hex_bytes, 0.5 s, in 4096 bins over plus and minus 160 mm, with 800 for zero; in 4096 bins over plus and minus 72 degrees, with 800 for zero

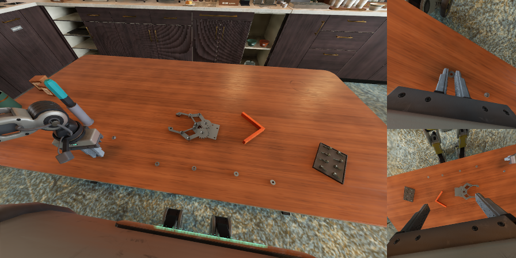R 92 9 212, 0 100 -1, -99 0 14, 110. L -367 445 229, 0 100 0, -99 0 -12, 16. Base. Head 8 52. Camera 1247, 0 79 62, 100 0 0

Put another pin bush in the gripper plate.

80080080080080080000062C3E964B800800800FFB800800800800800
